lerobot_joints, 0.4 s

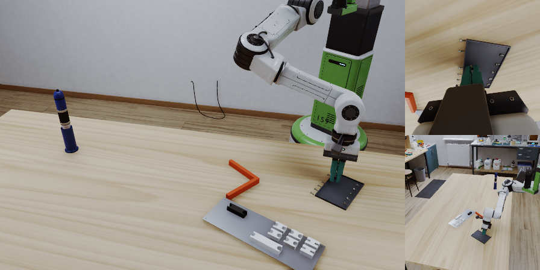R joints -4 81 -113 111 64 -71 -86, 646 402 33, 11 8 -99, -47 88 2, 6. Torso joints 390. Base. Camera 1517 776 721, -56 -64 -53, -75 66 0
{"j1.pos": -4.5, "j2.pos": 80.9, "j3.pos": -113.0, "j4.pos": 110.7, "j5.pos": 64.3, "j6.pos": -71.3, "j7.pos": -85.7, "grip.pos": 7, "t1.pos": 390.2, "forward.pos": 0.0, "left.pos": 0.0, "turn_left.pos": 0.0}

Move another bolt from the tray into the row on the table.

{"j1.pos": -3.6, "j2.pos": 77.9, "j3.pos": -108.9, "j4.pos": 110.0, "j5.pos": 66.9, "j6.pos": -79.0, "j7.pos": -57.1, "grip.pos": 6, "t1.pos": 388.4, "forward.pos": 0.0, "left.pos": 0.0, "turn_left.pos": 0.0}
